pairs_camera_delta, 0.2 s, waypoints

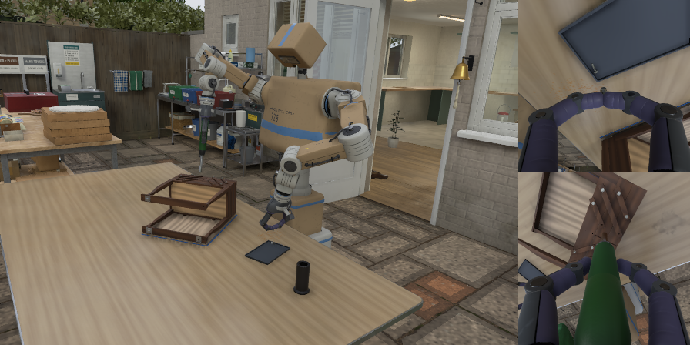R -230 -135 1639, -10 99 12, -10 -13 99, 23, tips 0 -20 145, 0 20 146. L 47 206 1411, -21 82 54, -87 10 -49, 0, tips 0 6 129, 0 -6 130. Base. Camera 654, 4 -96 -28

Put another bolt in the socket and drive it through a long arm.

R: position x=+27 y=+6 z=-11 rotation rx=-4.6 ry=-8.4 rz=-0.2 grip=-15 thumb thumb_x=+0 thumb_y=+26 thumb_z=-13 index index_x=+0 index_y=-39 index_z=-22 | L: position x=-8 y=-6 z=+2 rotation rx=+7.9 ry=-17.9 rz=-10.9 thumb thumb_x=+0 thumb_y=-1 thumb_z=+0 index index_x=+0 index_y=+5 index_z=-4 | base forward=+0 left=+0 turn_left=+0.0
